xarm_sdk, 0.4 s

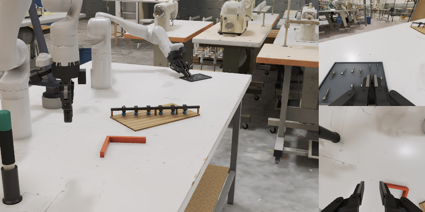R 349 -481 931, 0 -1 -100, -45 89 -1, 34. L 394 651 786, 69 -48 -54, -57 -82 0, 6. Camera 946 -1486 1326, -30 90 -31, 95 32 1
right.set_servo_cartesian([348.5, -481.3, 931.3, -179.6, 0.1, -153.0])
right.set_gripper_position(341)
left.set_servo_cartesian([394.3, 650.9, 786.0, 179.7, -57.2, -34.4])
left.set_gripper_position(62)

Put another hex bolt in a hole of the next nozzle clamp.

right.set_servo_cartesian([348.5, -481.4, 931.3, -179.6, 0.1, -153.0])
left.set_servo_cartesian([394.7, 621.4, 804.0, 179.7, -53.3, -35.5])
left.set_gripper_position(55)
